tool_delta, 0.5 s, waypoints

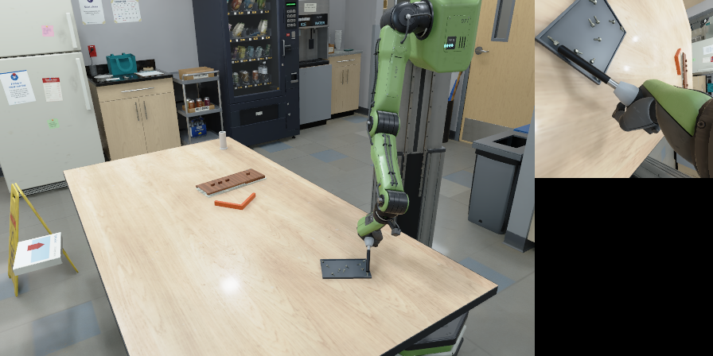R 331 748 1165, 41 83 39, -89 28 36, 0, tips 35 63 103, 20 37 69, 6 36 68, -10 33 63. Base. Camera 778, -2 40 92, 100 4 0

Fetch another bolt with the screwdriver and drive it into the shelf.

R500503492499499498500t499502499i502507489m500510489r500511491 B500500499
